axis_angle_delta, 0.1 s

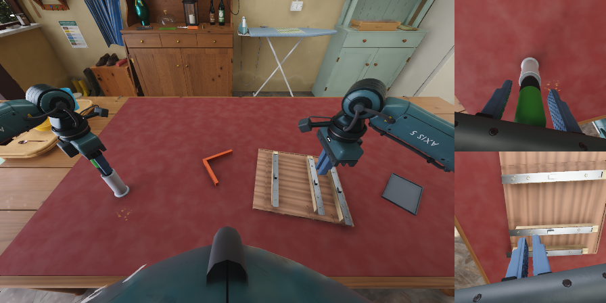R 420 -259 172, 1 0 -100, 100 -1 1, 9. L 453 376 148, 0 0 -100, -55 -83 0, 55. Base. Head 0 45. Camera 111 0 545, 71 0 -71, 0 -100 0

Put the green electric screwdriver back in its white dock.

right gripper: 0.9
left position: 0.0 0.0 0.1; gripper: 5.6
base: 0.0 0.0 0.0
head: 0.1 0.0
